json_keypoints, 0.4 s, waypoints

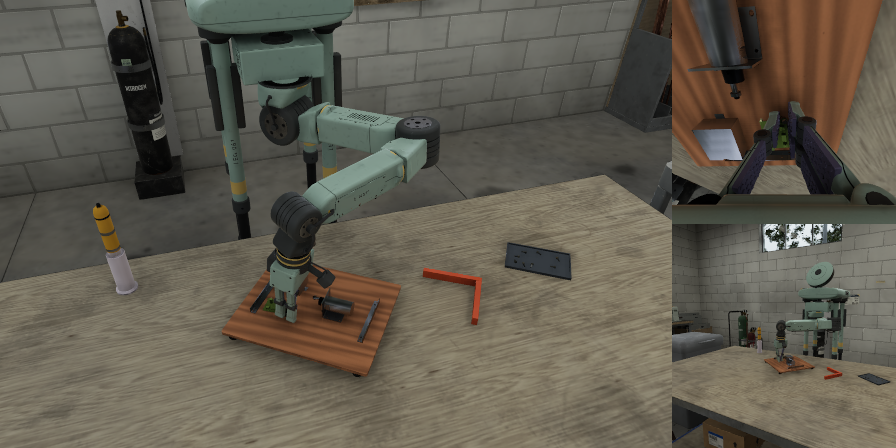R 663 -106 45, -11 -10 -99, 77 -64 -2, 10. Base. Camera 1392 -207 779, -78 22 -58, 28 96 -1
{"arm": {"points": [675.7, -93.1, 163.4, 651.1, -96.0, 45.0, 674.5, -115.4, 44.5]}, "base": [0.0, 0.0, 0.000]}

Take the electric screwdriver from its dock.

{"arm": {"points": [676.4, -93.9, 165.4, 650.8, -95.8, 47.1, 674.7, -115.6, 46.4]}, "base": [0.5, 0.0, 0.000]}
